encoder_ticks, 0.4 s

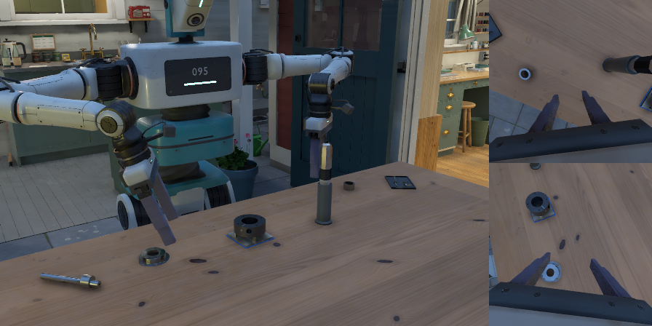R joints 88 68 -93 113 -84 67 -19, 442 -239 110, 12 33 -94, 89 -46 -5, 100. L joints 96 79 -103 136 -94 84 -89, 308 300 98, 0 0 -100, 56 -83 0, 58. Torso joints 319. Base. Camera 1305 -593 540, -81 51 -30, 54 84 -1
3044,2818,991,3328,1096,2815,1831,100,3145,2942,873,3595,979,3006,1039,58,319,0,0,2048

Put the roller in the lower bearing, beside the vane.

3178,2695,903,3252,1092,2972,1910,100,3120,3101,908,3513,977,3025,1006,58,306,0,0,2048
